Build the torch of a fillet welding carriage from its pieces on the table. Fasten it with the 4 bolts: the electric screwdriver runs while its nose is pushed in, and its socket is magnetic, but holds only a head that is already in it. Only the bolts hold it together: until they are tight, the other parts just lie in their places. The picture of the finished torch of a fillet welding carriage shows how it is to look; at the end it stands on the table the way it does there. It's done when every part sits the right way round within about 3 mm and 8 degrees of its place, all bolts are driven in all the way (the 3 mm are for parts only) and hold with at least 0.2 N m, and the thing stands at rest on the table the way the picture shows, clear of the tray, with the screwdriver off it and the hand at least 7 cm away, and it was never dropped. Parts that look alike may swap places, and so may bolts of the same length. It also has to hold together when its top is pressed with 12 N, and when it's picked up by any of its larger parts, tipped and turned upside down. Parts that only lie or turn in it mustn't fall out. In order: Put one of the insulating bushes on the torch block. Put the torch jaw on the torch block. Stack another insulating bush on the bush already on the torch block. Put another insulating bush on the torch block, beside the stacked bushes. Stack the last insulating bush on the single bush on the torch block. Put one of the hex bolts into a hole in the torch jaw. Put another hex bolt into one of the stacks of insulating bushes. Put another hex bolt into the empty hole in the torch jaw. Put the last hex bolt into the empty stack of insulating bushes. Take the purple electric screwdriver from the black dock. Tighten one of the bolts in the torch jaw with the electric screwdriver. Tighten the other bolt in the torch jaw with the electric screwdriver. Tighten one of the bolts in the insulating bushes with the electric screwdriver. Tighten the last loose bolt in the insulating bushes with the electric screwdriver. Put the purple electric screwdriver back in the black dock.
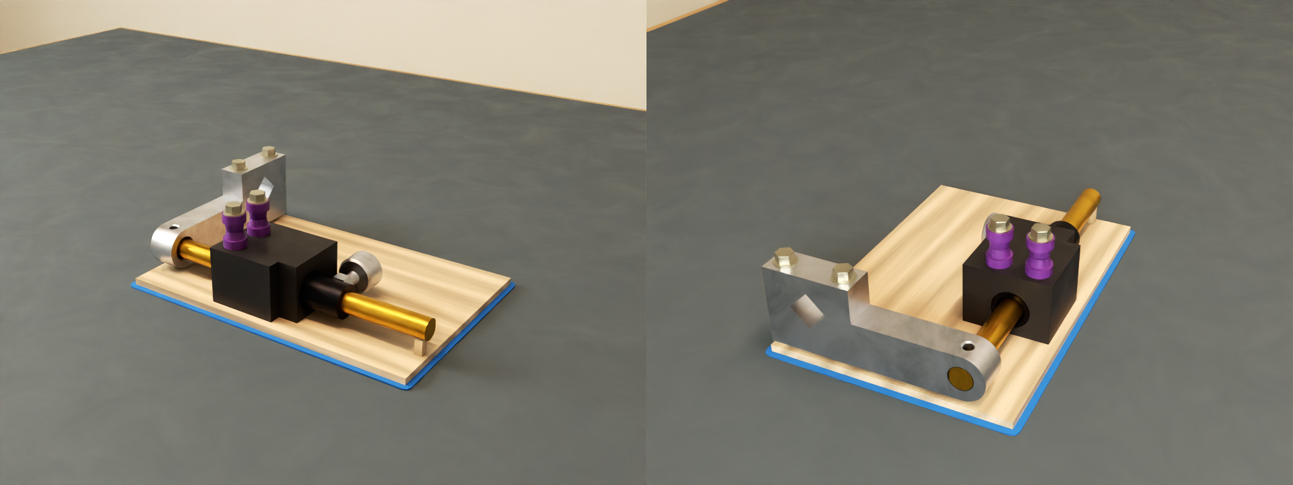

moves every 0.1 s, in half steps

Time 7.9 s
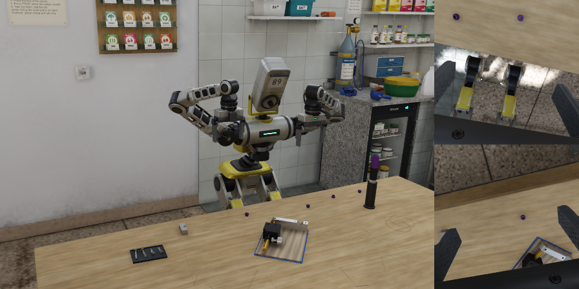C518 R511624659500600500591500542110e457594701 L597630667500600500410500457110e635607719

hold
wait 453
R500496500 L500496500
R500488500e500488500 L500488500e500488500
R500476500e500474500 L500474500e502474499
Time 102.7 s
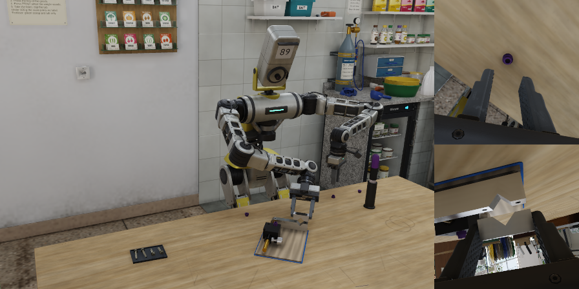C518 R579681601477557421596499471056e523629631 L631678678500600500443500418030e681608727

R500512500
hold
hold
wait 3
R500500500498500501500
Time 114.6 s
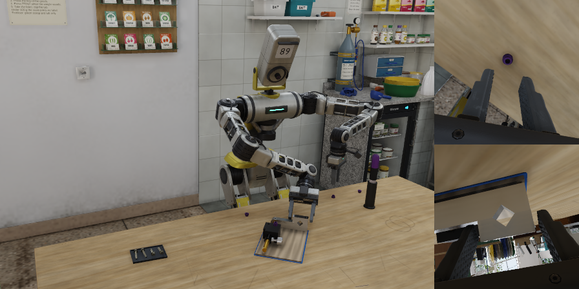C518 R578684601477557421596499471068e527623630 L631678678500600500443500418030e681608727

R504490513 L500520500
R509484520e516474497 L499532498
R509478528502500499500e520464496 L499538496
R507470534506498494500e508458493 L499538498500502500500
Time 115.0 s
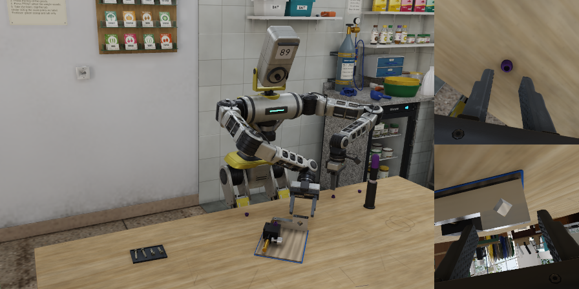C518 R580680606478558421596499472068e530618629 L631685678500600500443500418030e681611726

R502464533513498487460e488454489 L500532500
R497460528522498476460 L500520500
R494458525529496467474 L502512499
R488452521536494461500
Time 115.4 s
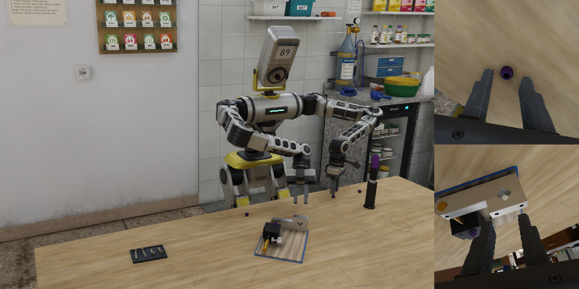C518 R579671612493574433595484473027e521609626 L631690678500600500443500418030e681614726

R487448519541492457500
R487446519542492455500
R487448519542492455500
R487444519542492455500
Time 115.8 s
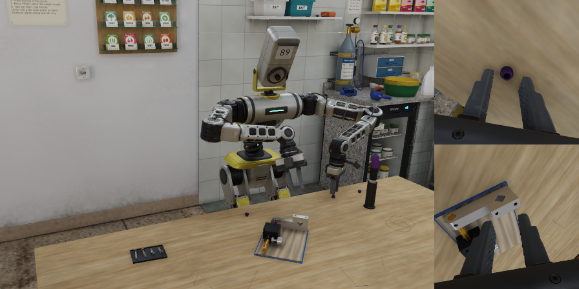C518 R577660616521587456589464471027e495605626 L631690678500600500443500418030e681614726

R487442519544492454500
R485440520544494454500
R485438520544494456500e413498541
R485436520544492456500
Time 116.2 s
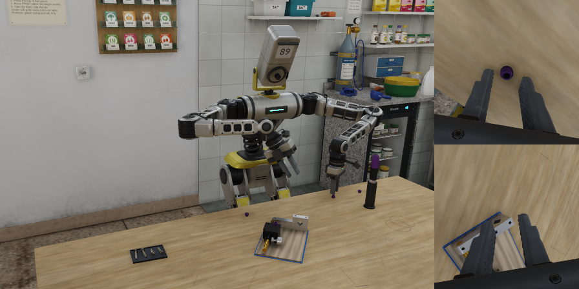C518 R573645621556582490573446459027e473604634 L631689678500600500443500418030e680613726

R487436517543492457500
R487442517538492462500
R488448514532494469500
R493464511524496475500
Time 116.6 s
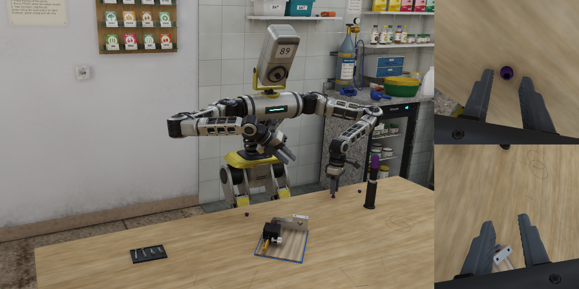C518 R570633625576564512560440447027e462606642 L631689678500600500443500418030e680613726

R496478506516496484500
R497490503508498493500
hold
hold
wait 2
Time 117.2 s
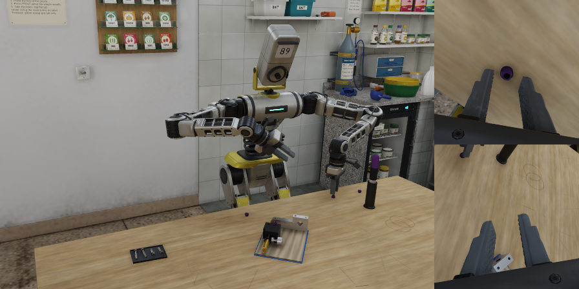C518 R570631625579559517557440445027e460607643 L631689678500600500443500418030e680613726

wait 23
L500502500
L498512501
L498520501
L500520500
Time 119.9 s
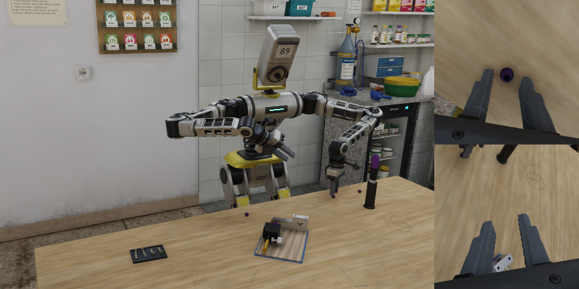C518 R570631625579559517557440445027e460607643 L630692678500600500443500418030e680614725

L500516500
hold
L500502500
L500500500500500500470
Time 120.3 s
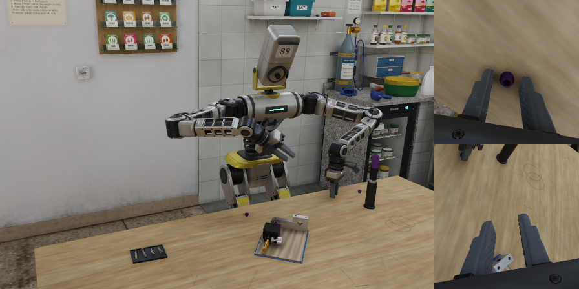C518 R570631625579559517557440445027e460607643 L631694678500600500443500418030e680615725

hold
hold
hold
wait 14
L500498500
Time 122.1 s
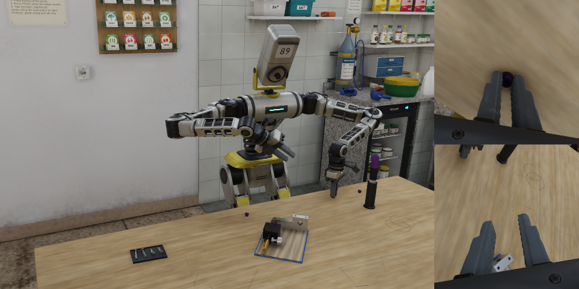C518 R570631625579559517557440445027e460607643 L630694678500600500443500418012e680615725

L500490500
L497480499498500501500
L489472493496500506500
L478466484494500515500
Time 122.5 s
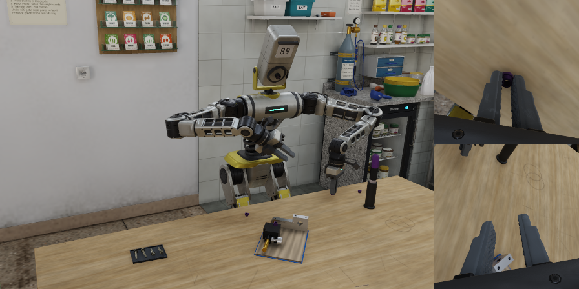C518 R570631625579559517557440445027e460607643 L629689677497600498443497418012e680614726

L463464470490500527500
L446464459483500537500
L431468449478500547500
R500504500501500497500 L421468444474500555500
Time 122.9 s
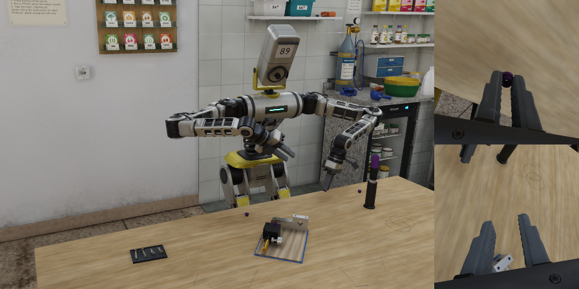C518 R570631625579559517557439445027e460607643 L616682667467593485448469421012e681614728

R498516501506498494500 L415468440473500559500
R495530504515496487500 L414466438471500560500
R490548509524496477500 L414464438471500560500
R483566514534494468500 L417462439471500560500
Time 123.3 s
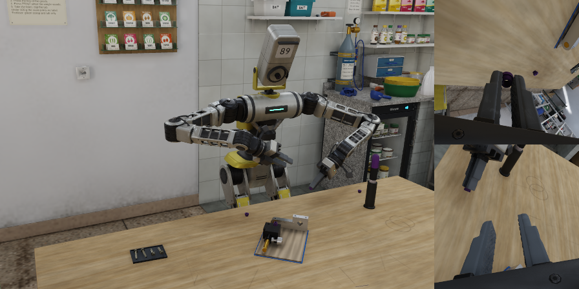C518 R568639627585546527551441438027e458611645 L597674654431565468470434431012e679623728

R479582513540490462500 L421460440471498558500
R481584513539490460500 L424458441473498557500
R490572514536492461500e520564502 L426460442473500557500
R499556515529494467500 L433464448475498552500
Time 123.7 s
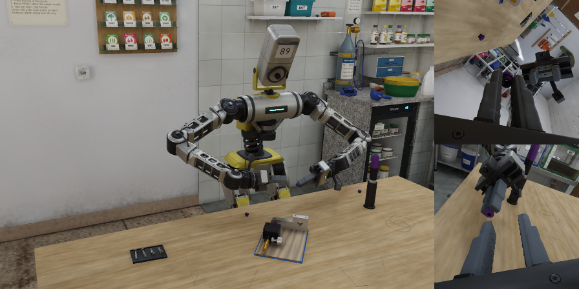C518 R565655629591514540541447426027e460624648 L583666643413528460498417445012e669642725

R507538515520496479500 L442470458480498542500
R511522513511496488500 L453478467485498530500
R512510511 L468488479492500520500
R511502507 L482494489497500509500
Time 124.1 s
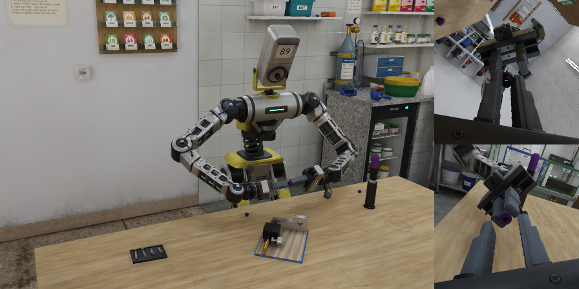C518 R567660632590499543537450422027e464631647 L572661635410501457521414454012e655657723

hold
R503500501 L498500501
hold
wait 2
L500500500498500501500
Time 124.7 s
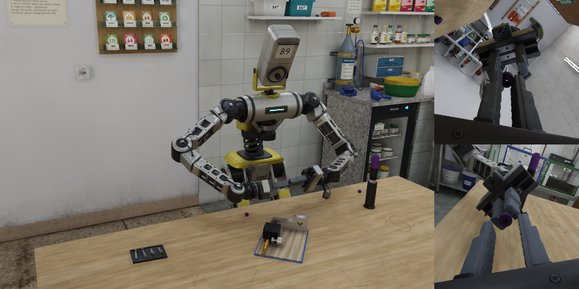C518 R568660633590500543537450422027e464631647 L572661635410501457521413455012e654657722

hold
L500500500500500500500
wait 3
R502500499
R505500503
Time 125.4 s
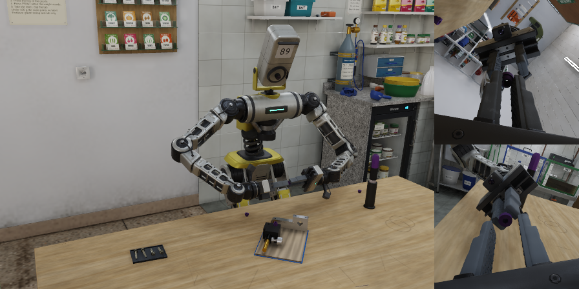C518 R568660633590500543537450422027e464631647 L572661635410500457521413455012e654658723

R510500505
R513502508
R514502510
R511502507
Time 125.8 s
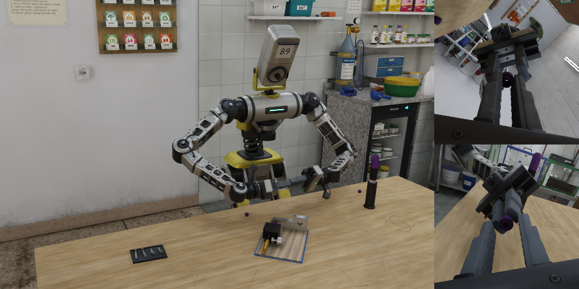C518 R570661634590500543537450422027e465632647 L572661635410500457521413455012e654658723

R508500504
R503500501
hold
R500500500501500502473
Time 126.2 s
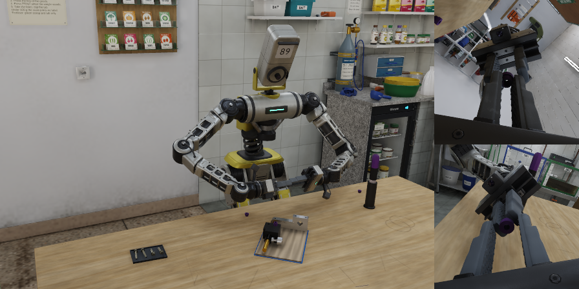C518 R571661635590500543537450422027e466633647 L572661635410500457521413455012e654658723

hold
hold
hold
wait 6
L499500498500500500516
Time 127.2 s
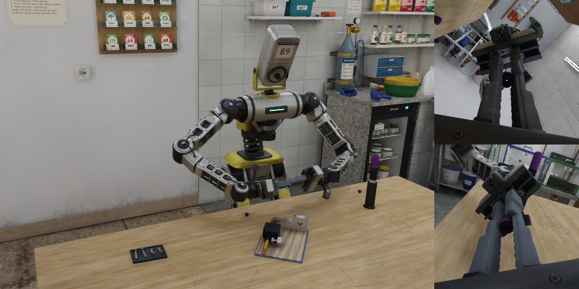C518 R571661635590500543537450422015e466632647 L572661635410500457521413455012e654658723

hold
hold
R500500500
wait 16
R495500497 L503500503
R490500495498500501500 L508500506
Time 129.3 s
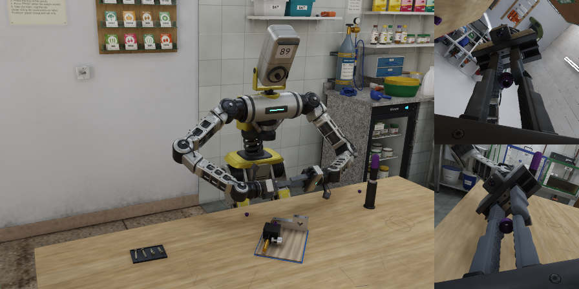C518 R571661635590500543537450422015e465632647 L572661635410500457521413455028e654657723

R484502489496500506500 L516502510501500497500
R480504479494500513500 L522504516503500491505
R480508471489500523500 L526508521508500480500e552454504
R481514460484500535500 L529514524515500470497
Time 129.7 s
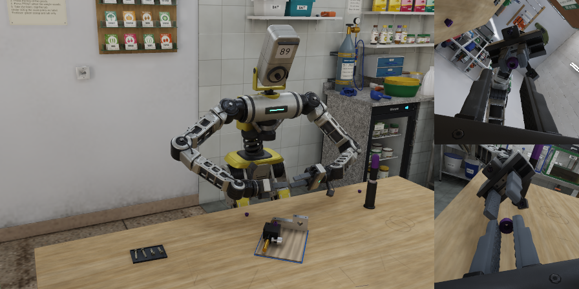C518 R568661631590508543541450424015e464628646 L576661637410506457517413453033e661653725

R482516451479500545500 L528520527519502460500
R484518446475500552500e510450473 L525524530522502453500
R486520444473500557500 L523526532525500448500
R485518442473500557500 L526526534527500447500
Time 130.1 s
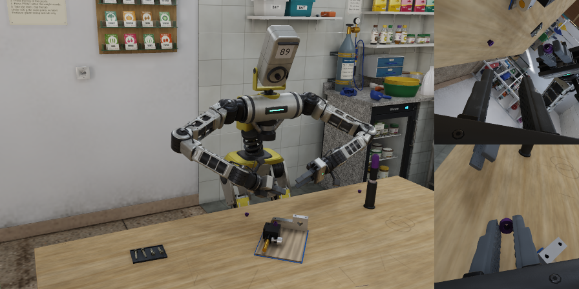C518 R563666619578551537560457433015e466619641 L582667645419545462486422439030e674629718

R483518442473500557500 L530526534527500447500
R483518440473500557500 L530526534527498447500
R481516441473502557500 L532524534526498445500
R480514439473502557500 L533520536526500445500
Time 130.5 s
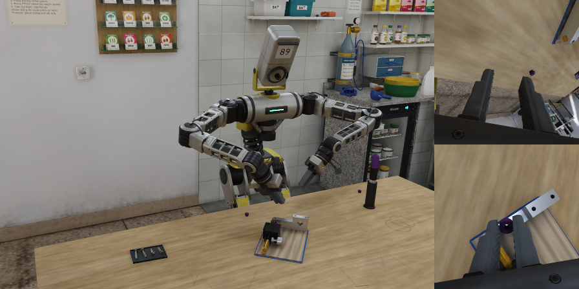C518 R559669606548585523575474440015e475611634 L588672652445579474459447426030e674611710

R480512439472500556500e563462469 L533518536526500445500
R481510443473500553500 L533518536526500445500
R482514453477500545500 L530516532524500450500
R484522465484500535500 L526514529522500457500
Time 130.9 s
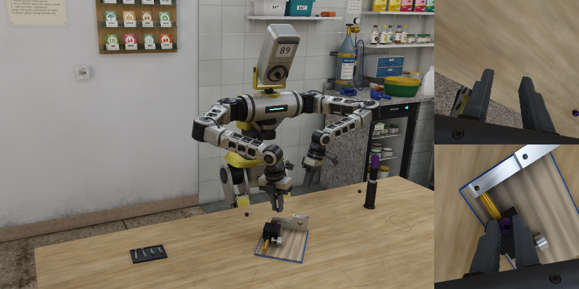C518 R555672594512599505581493442015e488605628 L595676660481598490445481419030e666600698

R489524478490500522500 L520508523517500467500
R495528491494498513500 L512504517511500477500
R499524496 L505502509506500487500
R499518498 L503502503503500495500
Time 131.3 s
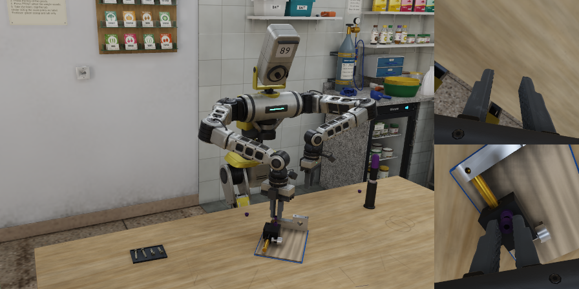C518 R554677590500600500582500443015e493606627 L599677663499600499443499418030e660598692

R500510500
L500500500
hold
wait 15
R500502500
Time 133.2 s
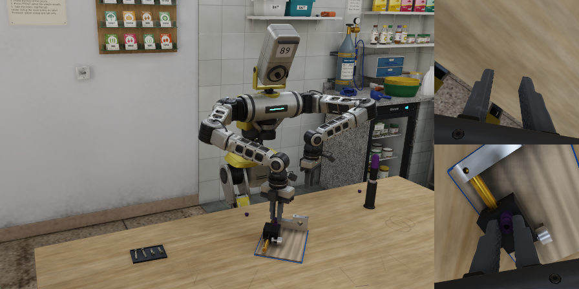C518 R554678590500600500582499443015e493606627 L599677663500600500443500418030e660598692

R500506500
R500508500
hold
R499502498
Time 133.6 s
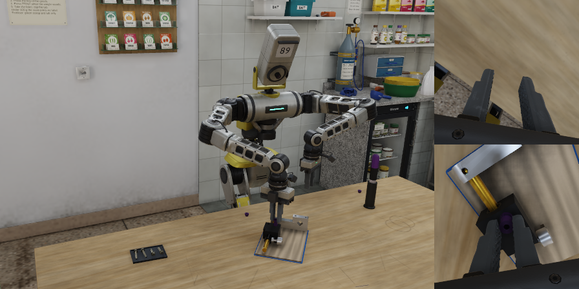C518 R554679590500600500582499443015e494607627 L599677663500600500443500418030e660598692

R499502498
hold
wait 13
R500502500500502500514
R500502500500502500509
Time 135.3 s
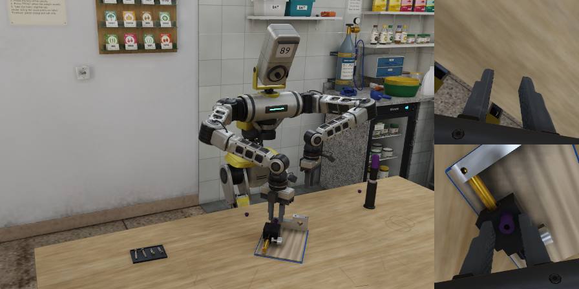C518 R554680590500600500582499443029e494607627 L599677663500600500443500418030e660598692

R500502500500500500500
hold
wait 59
R500494500
R500488500
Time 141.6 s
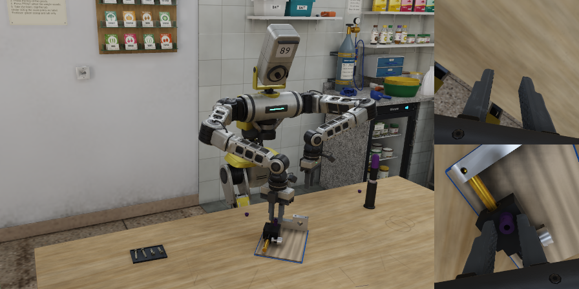C518 R554680590500600500582500443024e494607627 L599677663500600500443500418030e660598692

R503476501
R506466504501500497503
R511458513505504490500
R516454524509508482500
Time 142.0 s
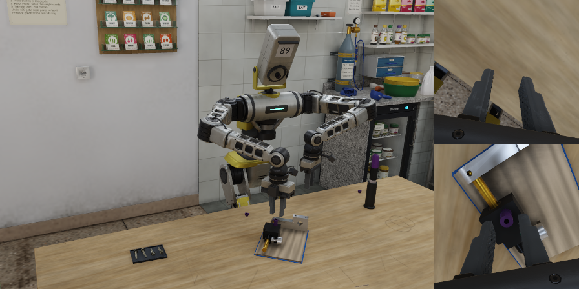C518 R555672592504600501581498442027e492604627 L599677663500600500443500418030e660598692

R523452539516510472500
R534452552522512463500
R539452561526516458500
R545450565529518455500
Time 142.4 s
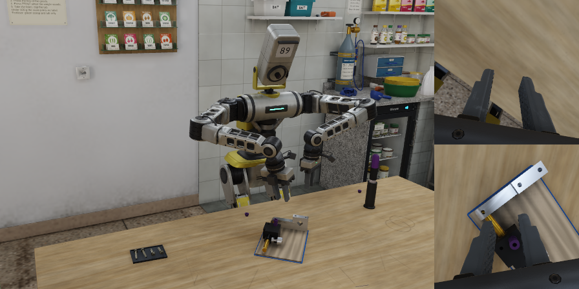C518 R561663600526596512575488435027e483605630 L599677663500600500443500418030e660598692

R545448567531516454500
R545446565534514455500
R544442563536514455500
R541442562534514457500
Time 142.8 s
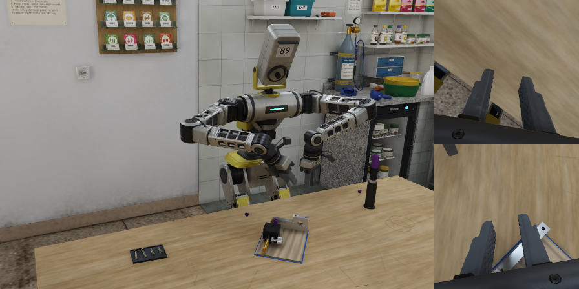C518 R570651615558577528561482423027e474608634 L599677664500600500443500418030e660598692

R535448554532510462500e474512517
R530456545527508468500
R521468533522506476500
R511480522514502485500
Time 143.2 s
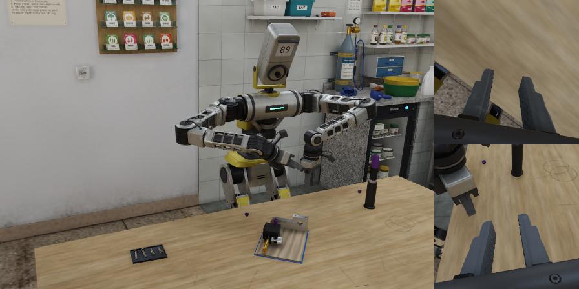C518 R578641626578551537550485415027e470611637 L599677663500600500443500418030e660597692

R505490509506500492500
hold
hold
hold
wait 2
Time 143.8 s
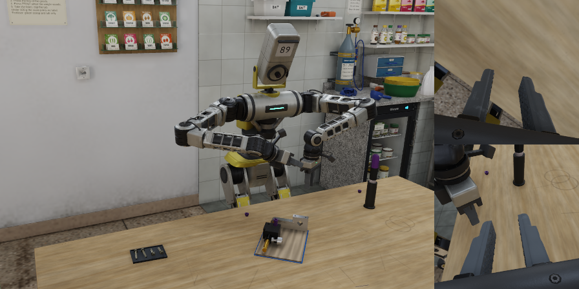C518 R579639628580546538549486414027e469612637 L599677663500600500443500418030e660597692

B500500498
R496500499500502500500 L497500499 B500500493
R489500497500504500500 L492500496500502500500 B500500486
R482500495500504500500 L487500494500504500500 B500500479
